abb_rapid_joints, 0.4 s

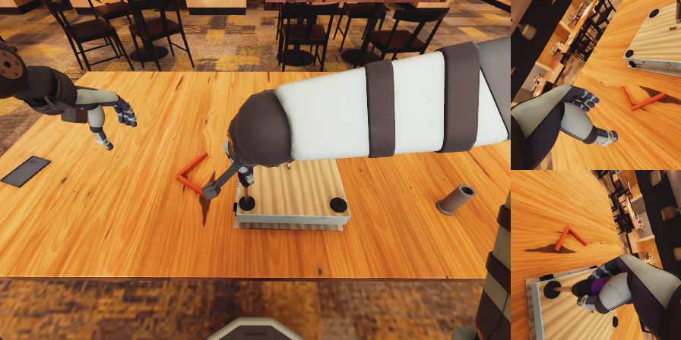R joints 146 7 69 114 57 -8 -14, 431 25 194, 7 -19 -98, 87 50 -3, 25, tips 13 12 104, 17 50 105, 3 48 105, -11 43 102. L joints 167 -10 -37 112 -47 -24 -12, 475 270 261, 1 0 -100, -97 26 -1, 58, tips 13 -4 105, 18 -74 105, 4 -75 105, -10 -75 102. Torso joints 588. Base. Head 0 50. Camera 131 1 557, 64 0 -77, 0 -100 0
T_ROB_R: MoveAbsJ [145.9,6.8,68.7,113.7,56.7,-8.2,-13.9], vmax, fine, tool0;
T_ROB_R: g_MoveTo 24.9;
T_ROB_R: Set_thumb [12.7,11.9,104.3];
T_ROB_R: Set_index [17.4,50.4,105.3];
T_ROB_R: Set_middle [3.2,48.3,105.4];
T_ROB_R: Set_ring [-10.5,43.5,102.0];
T_ROB_L: MoveAbsJ [167.3,-10.1,-37.5,111.6,-46.9,-24.0,-11.5], vmax, fine, tool0;
T_ROB_L: g_MoveTo 58.2;
T_ROB_L: Set_thumb [12.9,-3.8,104.6];
T_ROB_L: Set_index [17.6,-74.2,105.4];
T_ROB_L: Set_middle [3.8,-74.9,104.8];
T_ROB_L: Set_ring [-10.0,-75.2,102.0];
Set_torso [587.8];
Set_base [0.0,0.0,0.0];
Set_head [0.0,49.9];

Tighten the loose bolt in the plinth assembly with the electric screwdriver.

T_ROB_R: MoveAbsJ [145.7,6.6,68.6,113.8,56.7,-7.9,-13.7], vmax, fine, tool0;
T_ROB_R: g_MoveTo 10.2;
T_ROB_R: Set_thumb [12.8,31.1,100.5];
T_ROB_R: Set_index [16.4,37.5,99.8];
T_ROB_R: Set_middle [3.7,39.7,100.8];
T_ROB_R: Set_ring [-10.5,43.4,102.0];
T_ROB_L: Set_middle [3.8,-75.1,104.9];
T_ROB_L: Set_ring [-9.9,-75.4,101.9];
Set_base [0.0,-0.1,0.0];
